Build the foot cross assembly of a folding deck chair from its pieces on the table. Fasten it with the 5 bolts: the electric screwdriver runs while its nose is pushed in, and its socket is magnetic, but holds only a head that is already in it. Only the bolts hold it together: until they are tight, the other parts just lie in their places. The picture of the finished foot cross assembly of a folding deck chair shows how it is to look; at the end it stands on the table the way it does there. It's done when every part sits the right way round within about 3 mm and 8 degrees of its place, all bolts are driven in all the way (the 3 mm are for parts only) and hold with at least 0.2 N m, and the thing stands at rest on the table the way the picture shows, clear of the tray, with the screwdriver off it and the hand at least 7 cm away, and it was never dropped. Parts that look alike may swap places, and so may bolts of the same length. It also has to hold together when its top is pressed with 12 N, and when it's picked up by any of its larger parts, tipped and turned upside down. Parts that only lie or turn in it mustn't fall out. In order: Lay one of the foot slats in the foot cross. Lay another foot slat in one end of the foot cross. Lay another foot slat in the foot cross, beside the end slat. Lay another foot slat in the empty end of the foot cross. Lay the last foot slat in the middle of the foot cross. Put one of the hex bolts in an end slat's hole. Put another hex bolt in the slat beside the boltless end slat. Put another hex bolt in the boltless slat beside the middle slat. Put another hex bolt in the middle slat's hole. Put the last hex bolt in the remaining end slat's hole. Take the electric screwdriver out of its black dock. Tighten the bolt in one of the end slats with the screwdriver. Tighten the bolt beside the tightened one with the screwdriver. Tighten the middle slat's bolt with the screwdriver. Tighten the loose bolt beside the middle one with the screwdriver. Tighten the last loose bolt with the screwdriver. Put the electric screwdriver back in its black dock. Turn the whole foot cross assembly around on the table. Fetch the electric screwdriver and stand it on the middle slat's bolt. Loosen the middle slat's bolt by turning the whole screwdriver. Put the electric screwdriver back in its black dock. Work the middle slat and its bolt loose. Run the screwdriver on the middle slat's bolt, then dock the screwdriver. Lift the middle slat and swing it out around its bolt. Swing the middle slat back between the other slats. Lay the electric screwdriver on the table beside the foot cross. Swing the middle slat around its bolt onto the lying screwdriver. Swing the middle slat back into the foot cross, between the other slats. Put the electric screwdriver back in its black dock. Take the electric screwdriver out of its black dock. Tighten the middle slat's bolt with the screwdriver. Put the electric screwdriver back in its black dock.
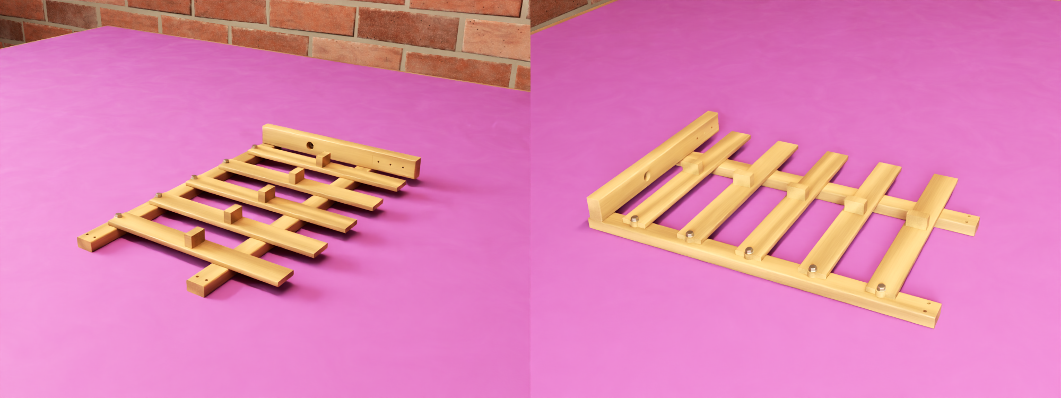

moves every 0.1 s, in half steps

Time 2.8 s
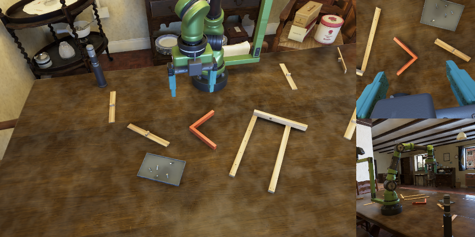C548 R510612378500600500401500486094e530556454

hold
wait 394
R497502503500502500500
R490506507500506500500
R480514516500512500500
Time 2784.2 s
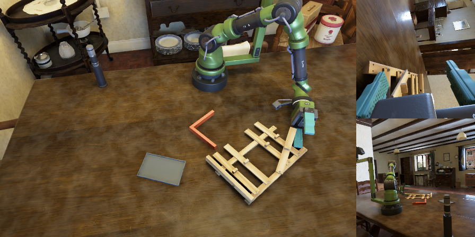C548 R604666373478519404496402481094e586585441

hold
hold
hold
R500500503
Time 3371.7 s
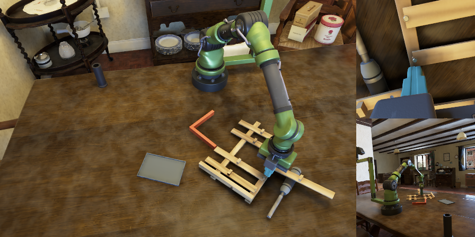C548 R573681352501600499424501565000e554585417

hold
hold
hold
hold
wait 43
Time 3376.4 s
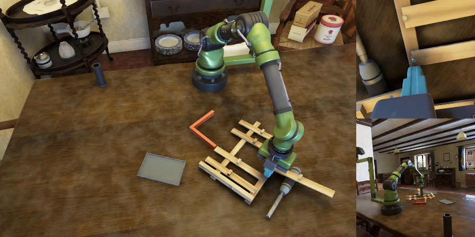C548 R573682352500600500424500565000e554585417

hold
hold
hold
hold
hold
hold
hold
hold
hold
hold
hold
hold
hold
hold
hold
hold
hold
hold
hold
hold
hold
hold
hold
hold
hold
hold
hold
hold
hold
hold
hold
hold
hold
hold
hold
hold
hold
hold
hold
hold
hold
hold
hold
hold
hold
hold
hold
hold
hold
hold
hold
hold
hold
hold
hold
hold
hold
hold
hold
hold
hold
hold
hold
hold
hold
hold
R497516503
R497518503
hold
R497520503
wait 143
R497518503
hold
R499514501
R499512501
R499510501
R499508501
R499504501
R499502501
hold
R500500500
R500498500
hold
hold
hold
hold
hold
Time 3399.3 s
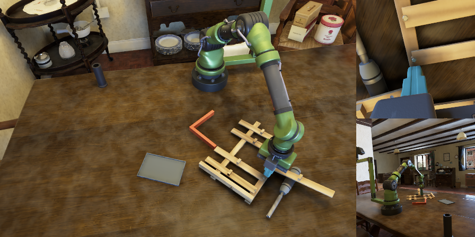C548 R573681352500600500424500565000e554585417

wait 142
R500494500
R500486500
R501478499
R500474500
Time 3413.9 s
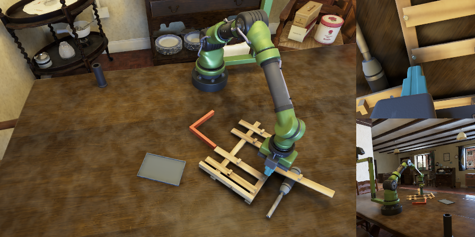C548 R573679352500600500424500565000e554584418

R500478500
R500482500500500500514
R506482497499500499510
R512480495497500497520
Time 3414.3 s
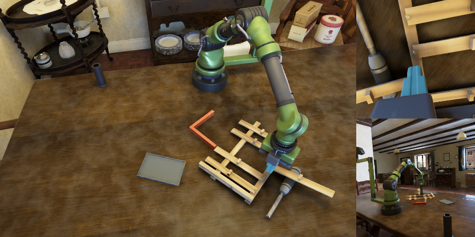C548 R573674351500600499424501565000e554582419

R523478492497500494500
R532474487495500491517
R542474483490502490500
R547476480490502490500
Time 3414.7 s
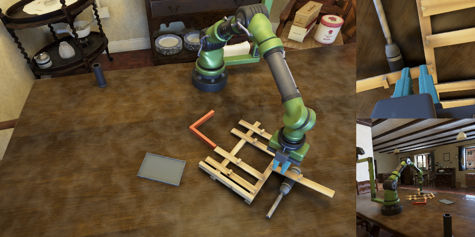C548 R578669349505600496424506565015e554581420

R547480478490500490500
R545486478489502488500
R540490482490502490500
R536494486493500490500e497506494
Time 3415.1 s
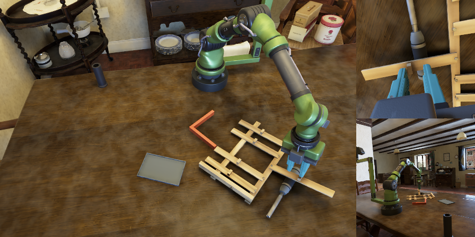C548 R590665344514598488426518565026e556582420

R526502490496500493500
R513510493497500497500
R507514496
R501516499499500499500
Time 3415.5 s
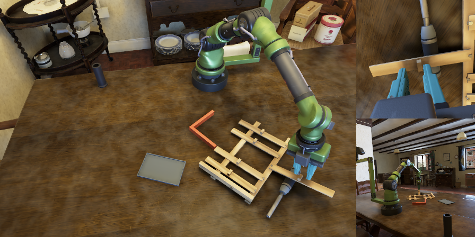C548 R594667343517597486427522564026e556584419

R500516500
R499516501
R499510501
hold
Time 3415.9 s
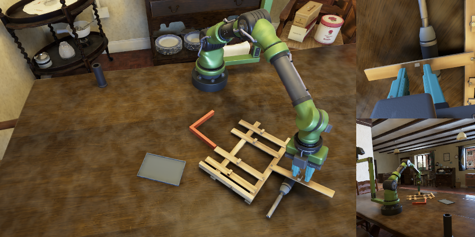C548 R594670343518597485427523564026e556585418

hold
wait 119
R500502500
R500504500
R500508500
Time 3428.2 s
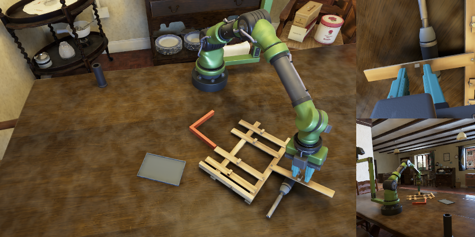C548 R594670343518597485427523564026e556585418

R500512500
R500514500
R500512500
R500510500
